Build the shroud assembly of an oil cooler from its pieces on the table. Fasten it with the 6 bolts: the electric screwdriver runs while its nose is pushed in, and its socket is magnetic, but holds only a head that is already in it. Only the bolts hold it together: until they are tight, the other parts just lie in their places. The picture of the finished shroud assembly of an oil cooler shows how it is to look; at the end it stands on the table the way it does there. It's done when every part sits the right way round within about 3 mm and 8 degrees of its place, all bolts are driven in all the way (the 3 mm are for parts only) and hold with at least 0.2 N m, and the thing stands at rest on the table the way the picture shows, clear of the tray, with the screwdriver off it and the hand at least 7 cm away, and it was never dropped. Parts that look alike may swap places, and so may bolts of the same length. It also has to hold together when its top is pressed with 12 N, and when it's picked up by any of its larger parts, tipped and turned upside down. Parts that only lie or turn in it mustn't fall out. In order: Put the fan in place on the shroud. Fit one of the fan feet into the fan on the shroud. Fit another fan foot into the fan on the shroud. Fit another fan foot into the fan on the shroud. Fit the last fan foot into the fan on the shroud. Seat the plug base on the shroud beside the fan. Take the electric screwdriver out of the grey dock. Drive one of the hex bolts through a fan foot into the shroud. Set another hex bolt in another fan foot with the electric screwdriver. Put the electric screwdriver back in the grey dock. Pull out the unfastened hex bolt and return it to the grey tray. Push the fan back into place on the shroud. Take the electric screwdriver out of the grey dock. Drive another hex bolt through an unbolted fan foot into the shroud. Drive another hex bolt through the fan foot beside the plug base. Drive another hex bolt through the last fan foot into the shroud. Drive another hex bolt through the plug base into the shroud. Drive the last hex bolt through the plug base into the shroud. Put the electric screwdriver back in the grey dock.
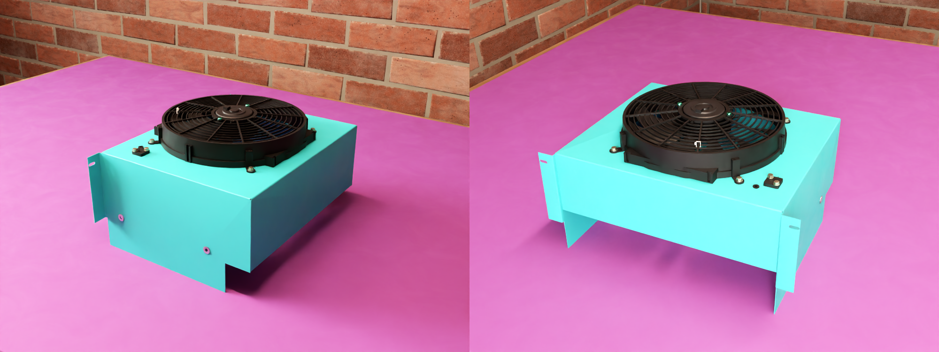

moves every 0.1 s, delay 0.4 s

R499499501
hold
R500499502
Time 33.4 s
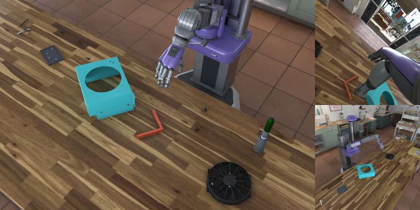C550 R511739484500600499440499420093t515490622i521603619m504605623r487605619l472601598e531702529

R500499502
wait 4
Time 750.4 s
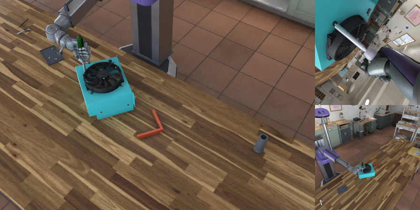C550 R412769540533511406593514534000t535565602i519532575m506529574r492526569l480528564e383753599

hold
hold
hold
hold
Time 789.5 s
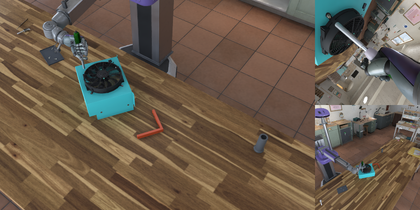C550 R410764540533508406594512533000t535565602i519532575m506529574r492527569l481529564e381751600

hold
hold
hold
hold
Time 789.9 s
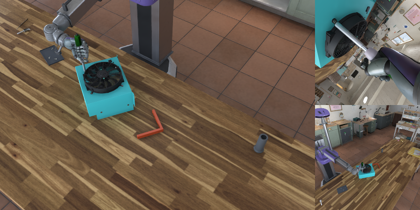C550 R410767540533508406594512533000t535565602i519532575m506529574r492527569l481529564e381753600

hold
hold
hold
hold
hold
hold
hold
Rl502500493
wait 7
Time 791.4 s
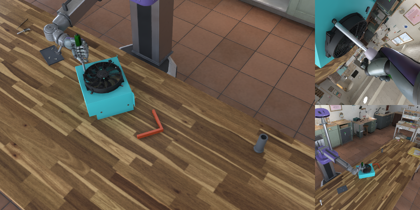C550 R410767540533508406594512533000t535565602i519532575m506529574r492527569l481528564e381753600

hold
Rl502501494
hold
hold
hold
Rl502501493
Rt500502499
hold
hold
Rt499502499
hold
hold
hold
hold
hold
hold
hold
hold
Rt498502499
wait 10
Rl502501494
hold
hold
Rt499501500
Rt499500500
hold
hold
hold
hold
hold
Rl502500493
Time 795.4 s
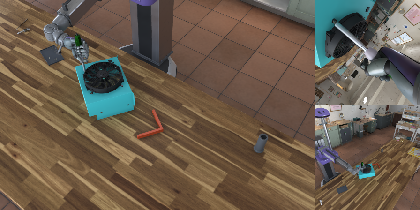C550 R410767540533508406594512533000t535564602i519532575m506529574r492527569l481529564e381753600

hold
hold
hold
hold
Rt499502499
hold
Rt498502499
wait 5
R500499501l502501494
R500501501
R500501502
R500500502t499501499
R500499502
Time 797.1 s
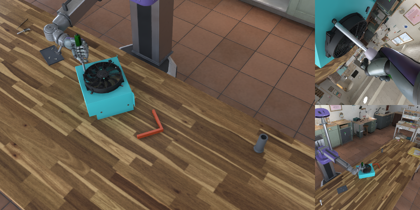C550 R410767540533508406594512533000t535565602i519532575m506529574r492527569l481529564e381753600

R500499502
R500499502
R500499502
R501500502
